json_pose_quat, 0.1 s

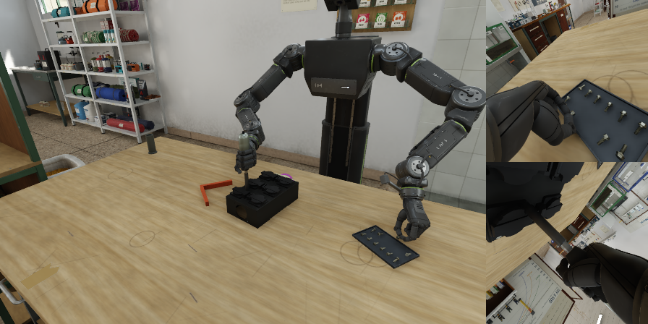R 710 -91 187, 96 -26 -10, 24 96 -16, 0, tips 31 55 85, 16 28 63, 5 26 63, -7 22 60, -18 22 59. L 571 386 22, 24 -25 -94, -71 -70 1, 0, tips 15 -33 90, 16 -46 91, 6 -38 55, -8 -35 49, -18 -34 45. Base. Camera 1338 426 577, -72 -55 -42, -59 81 -5
{"right": {"position": [0.710, -0.091, 0.187], "rotation": [0.655, 0.039, 0.742, -0.140], "gripper": 0.000, "thumb": [0.031, 0.055, 0.085], "index": [0.016, 0.028, 0.063], "middle": [0.005, 0.026, 0.063], "ring": [-0.007, 0.022, 0.060], "little": [-0.018, 0.022, 0.059]}, "left": {"position": [0.571, 0.386, 0.022], "rotation": [0.069, 0.909, -0.379, 0.159], "gripper": 0.000, "thumb": [0.015, -0.033, 0.090], "index": [0.016, -0.046, 0.091], "middle": [0.006, -0.038, 0.055], "ring": [-0.008, -0.035, 0.049], "little": [-0.018, -0.034, 0.045]}, "base": [0.000, 0.000, 0.000]}

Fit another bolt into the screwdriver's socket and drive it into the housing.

{"right": {"position": [0.709, -0.091, 0.187], "rotation": [0.653, 0.038, 0.743, -0.140], "thumb": [0.028, 0.059, 0.084], "index": [0.018, 0.037, 0.045], "middle": [0.005, 0.038, 0.047], "ring": [-0.008, 0.036, 0.043], "little": [-0.018, 0.033, 0.038]}, "left": {"position": [0.568, 0.390, 0.026], "rotation": [0.070, 0.909, -0.379, 0.159], "thumb": [0.015, -0.035, 0.090], "index": [0.016, -0.043, 0.090], "middle": [0.006, -0.037, 0.056], "little": [-0.017, -0.034, 0.045]}}
